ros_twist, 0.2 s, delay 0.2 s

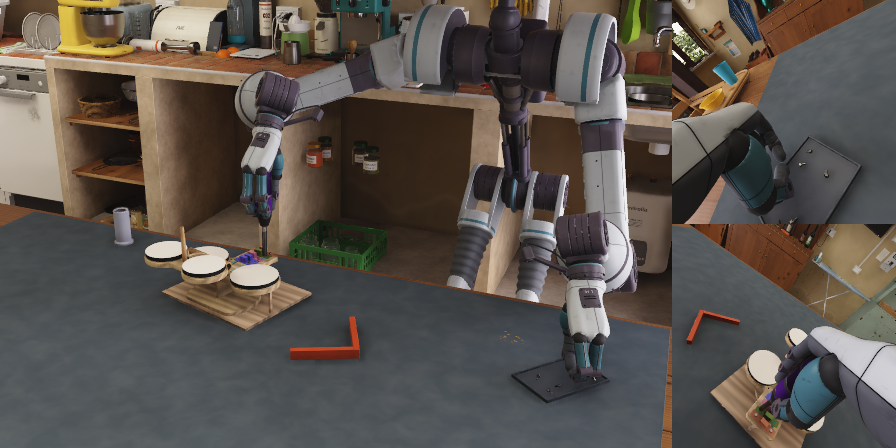R 642 -368 956, -2 1 -100, 100 4 -2, 25, tips 21 35 153, 34 78 154, 9 82 154. L 753 330 788, 4 -2 -100, -88 -47 -3, 0, tips 24 -45 133, 27 -72 135, 8 -54 93. Base. Camera 2017 472 1547, -84 -41 -37, -44 90 0

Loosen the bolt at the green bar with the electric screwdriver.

right_twist: {linear: {x: -0.001, y: -0.003, z: -0.004}, angular: {x: 0.00, y: -0.01, z: -1.11}}
right_gripper: {position: 0.010}
right_thumb: {thumb_x: 0.000, thumb_y: 0.000, thumb_z: 0.000}
right_index: {index_x: 0.000, index_y: 0.000, index_z: 0.000}
right_middle: {middle_x: 0.000, middle_y: 0.000, middle_z: 0.000}
left_twist: {linear: {x: 0.000, y: 0.000, z: 0.000}, angular: {x: 0.00, y: 0.00, z: 0.00}}
left_gripper: {position: 0.000}
left_thumb: {thumb_x: 0.000, thumb_y: 0.000, thumb_z: 0.000}
left_index: {index_x: 0.000, index_y: 0.000, index_z: 0.000}
left_middle: {middle_x: 0.000, middle_y: 0.000, middle_z: 0.000}
cmd_vel: {linear: {x: 0.000, y: 0.000}, angular: {z: 0.00}}
